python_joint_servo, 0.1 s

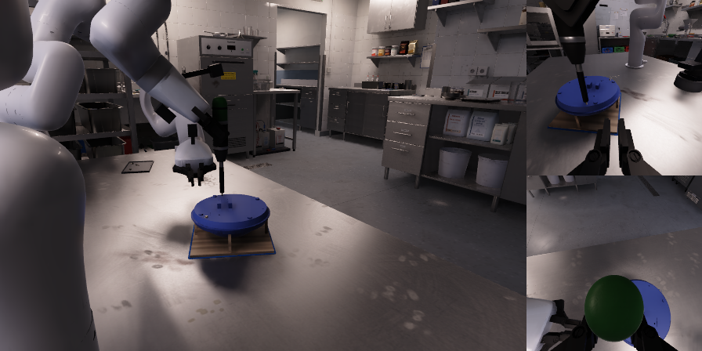R joints 47 2 16 125 -57 56 -70, 404 48 228, 70 -14 -70, -21 -98 -1, 33. L joints -32 30 27 130 53 78 -154, 395 152 94, -34 -91 -24, -93 36 0, 10. Camera 101 -587 343, 54 79 -30, 83 -56 1
right.servo_j([0.824, 0.027, 0.271, 2.176, -0.993, 0.971, -1.224])
right.gripper.move(0.033)
left.servo_j([-0.554, 0.529, 0.467, 2.265, 0.918, 1.357, -2.680])
left.gripper.move(0.010)

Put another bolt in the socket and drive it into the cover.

right.servo_j([0.825, 0.031, 0.272, 2.179, -0.999, 0.971, -1.218])
right.gripper.move(0.000)
